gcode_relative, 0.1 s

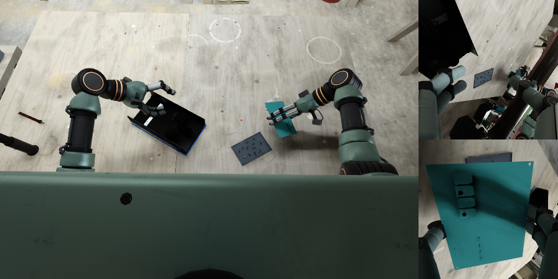R 468 -267 129, -12 60 -79, -36 72 60, 100, tips 0 -59 146, 12 58 146, -12 58 147. L 480 154 227, 21 -70 -68, 45 -55 70, 62, tips 0 40 145, 12 -39 147, -12 -39 146. Base. Camera 110 0 830, 36 0 -93, 1 -100 0

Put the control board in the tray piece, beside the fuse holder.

T1 G91 G1 X-4.0 Y20.0 Z5.4 A4.8 B-1.1 C1.4 S85.4
T2 G91 G1 X-7.1 Y-13.9 Z-9.0 A-7.2 B4.4 C-0.9 S61.9
